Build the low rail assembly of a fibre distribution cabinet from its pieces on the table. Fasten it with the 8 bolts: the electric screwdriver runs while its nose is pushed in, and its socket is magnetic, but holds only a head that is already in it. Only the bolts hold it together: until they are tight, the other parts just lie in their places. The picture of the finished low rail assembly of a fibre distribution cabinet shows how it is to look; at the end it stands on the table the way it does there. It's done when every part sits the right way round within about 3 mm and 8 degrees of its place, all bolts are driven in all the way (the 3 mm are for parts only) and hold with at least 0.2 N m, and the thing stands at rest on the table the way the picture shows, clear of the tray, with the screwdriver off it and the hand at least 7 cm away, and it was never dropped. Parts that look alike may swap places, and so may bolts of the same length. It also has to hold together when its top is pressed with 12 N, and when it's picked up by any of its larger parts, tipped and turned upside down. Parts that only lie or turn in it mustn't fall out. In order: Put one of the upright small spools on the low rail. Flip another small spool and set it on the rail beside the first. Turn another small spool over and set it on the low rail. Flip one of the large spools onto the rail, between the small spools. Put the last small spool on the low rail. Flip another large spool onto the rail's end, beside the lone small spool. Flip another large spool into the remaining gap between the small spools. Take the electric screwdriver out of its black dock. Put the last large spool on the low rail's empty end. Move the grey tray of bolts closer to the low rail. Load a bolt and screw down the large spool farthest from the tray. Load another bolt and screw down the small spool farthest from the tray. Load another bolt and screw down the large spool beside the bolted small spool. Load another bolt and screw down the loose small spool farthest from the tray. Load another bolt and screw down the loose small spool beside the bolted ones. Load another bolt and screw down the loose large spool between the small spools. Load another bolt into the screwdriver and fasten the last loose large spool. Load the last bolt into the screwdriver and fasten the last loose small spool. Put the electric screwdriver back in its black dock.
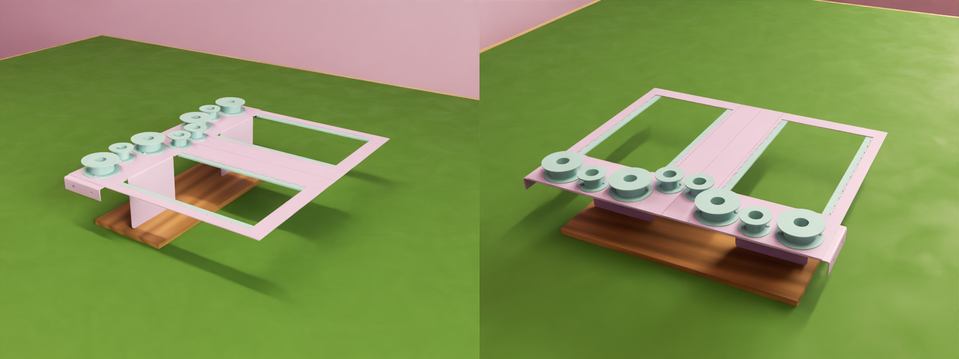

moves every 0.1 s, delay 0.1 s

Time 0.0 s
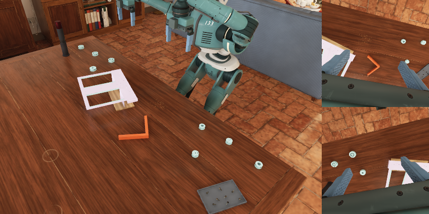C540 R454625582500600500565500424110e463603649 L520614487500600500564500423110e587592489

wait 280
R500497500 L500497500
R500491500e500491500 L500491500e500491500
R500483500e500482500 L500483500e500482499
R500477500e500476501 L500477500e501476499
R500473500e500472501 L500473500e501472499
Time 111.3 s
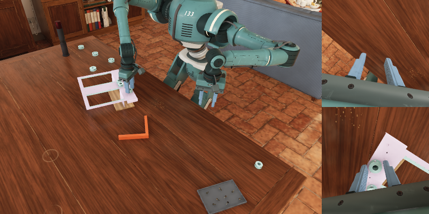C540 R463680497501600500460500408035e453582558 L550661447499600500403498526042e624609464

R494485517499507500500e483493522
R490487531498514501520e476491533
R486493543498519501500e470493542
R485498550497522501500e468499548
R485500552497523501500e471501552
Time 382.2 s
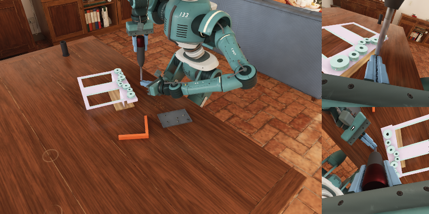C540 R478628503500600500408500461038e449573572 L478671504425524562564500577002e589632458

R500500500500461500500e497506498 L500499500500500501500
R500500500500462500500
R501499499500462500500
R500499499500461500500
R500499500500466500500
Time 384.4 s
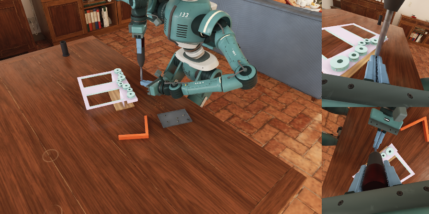C540 R478628503501600500489500401038e445580571 L478671504425523562564500577006e589633459

R500496500 L502500498
R500493501500501500500 L504500496
R493493508500513500500 L505500496
R484496517500527500500 L504500498499500499500
R476501525500539500500e483490529 L493499510497500496500
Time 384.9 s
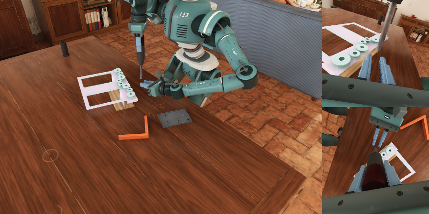C540 R477626504500600500482500402038e445579572 L480672502425523562564500577017e590632459

R473504530500547500500 L479498524495500494500
R471504532500551500500 L469498534494500493500
R470503532500551500500 L466498537494500493500
R470503531500551500500e488491537 L467497537494500493500
R470503531501552500500 L468498536494500492500
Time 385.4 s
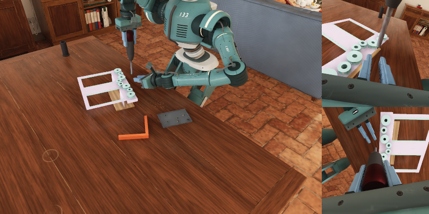C540 R462628519500600500415500448038e436575590 L469671515428535560564500577017e573625455

R470504531500552500500 L470499533494500492500
R470505531500550500500e494495537 L472501528494499493500
R476506524500540500500 L482504517496499496500
R484507516500527500500 L493507507
R493507506501514500500 L500506500
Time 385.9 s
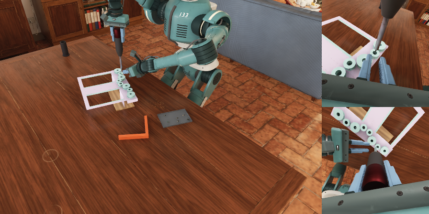C540 R447631535501600500406501533038e432572609 L454671531433549556564500577017e542606460

R498506502501505500500
R500503500 L500500500
hold
hold
hold
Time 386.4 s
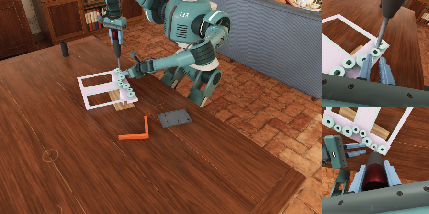C540 R445634537501600500410500544038e431573610 L454673531433549555564500577017e541607460

hold
hold
hold
hold
hold
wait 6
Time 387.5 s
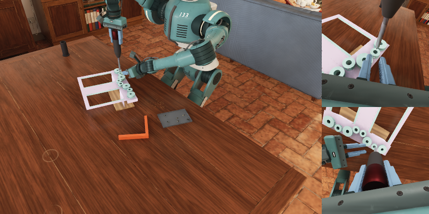C540 R445634537501600500410500544038e431573610 L454673531433549555564500577017e541607460

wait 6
R500499500 L500500501
R501500499 L498500503
R502502498 L494501505
R502503498 L490502508
R502505498 L488504510500500499500
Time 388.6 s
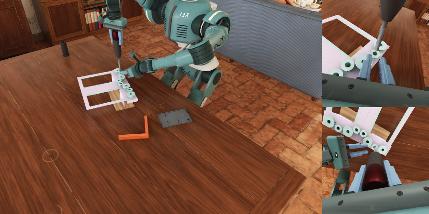C540 R446635536501600500410501544038e431573610 L452673532433549555564500577017e540607461

R502506498 L488504510
R501506499 L489504509
R500504500 L491504507
R500503501 L493504506
R501502500 L496503503
